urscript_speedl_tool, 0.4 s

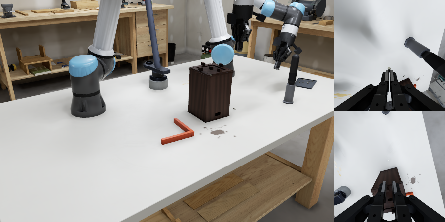R 285 253 1185, 0 100 3, 24 3 -97, 13. L 538 401 1416, -32 88 -34, 21 -29 -93, 2. Camera 544, 0 42 91, 100 0 0

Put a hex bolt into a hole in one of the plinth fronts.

speedl(in_tool([0.025, -0.013, 0.014, -0.06, -0.02, -0.12]), a=5) # right
rq_move(217) # right
speedl(in_tool([-0.156, 0.096, 0.031, -0.20, -0.46, 1.92]), a=5) # left
rq_move(255) # left
